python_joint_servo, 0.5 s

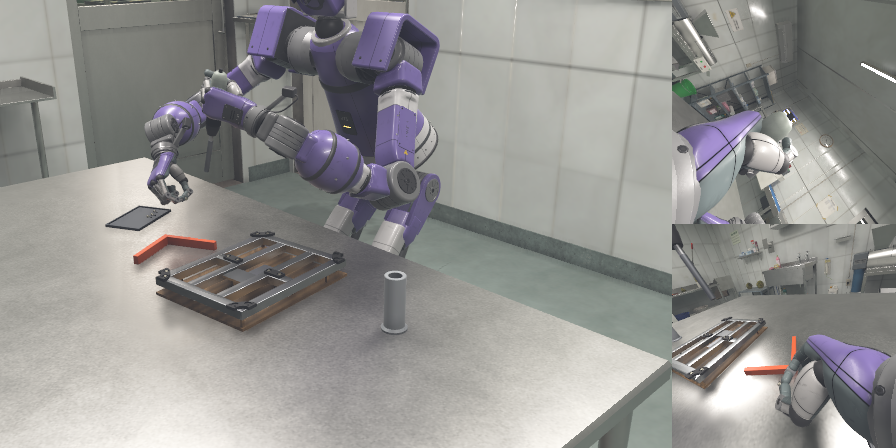R joints 54 52 -37 108 77 -46 30, 484 -109 72, -20 64 -74, 97 25 -4, 0, tips 17 39 106, 19 53 108, 6 43 71, -10 41 63. L joints 58 25 -12 104 123 -50 32, 496 48 382, -39 -87 32, -92 35 -16, 0, tips 35 -65 103, 20 -39 67, 5 -38 66, -9 -35 61. Torso joints 385. Base. Camera 1412 1287 636, -67 -65 -35, -69 72 -1
right.servo_j([0.936, 0.905, -0.652, 1.890, 1.351, -0.802, 0.518])
right.gripper.move(0.000)
right.move_thumb(0.017, 0.039, 0.106)
right.move_index(0.019, 0.053, 0.108)
right.move_middle(0.006, 0.043, 0.071)
right.move_ring(-0.010, 0.041, 0.063)
left.servo_j([1.004, 0.433, -0.205, 1.814, 2.139, -0.874, 0.554])
left.gripper.move(0.000)
left.move_thumb(0.035, -0.065, 0.103)
left.move_index(0.020, -0.039, 0.067)
left.move_middle(0.005, -0.038, 0.066)
left.move_ring(-0.009, -0.035, 0.061)
torso.move(0.385)
base.move(0.000, 0.000, 0.000)

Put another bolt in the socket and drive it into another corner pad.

right.servo_j([0.928, 0.522, -0.574, 1.515, 1.847, -0.819, 0.221])
right.move_thumb(0.017, 0.040, 0.105)
right.move_index(0.019, 0.052, 0.107)
left.servo_j([1.007, 0.438, -0.199, 1.812, 2.149, -0.886, 0.558])
left.move_thumb(0.035, -0.066, 0.102)
left.move_index(0.022, -0.047, 0.058)
left.move_middle(0.005, -0.047, 0.058)
left.move_ring(-0.011, -0.044, 0.053)
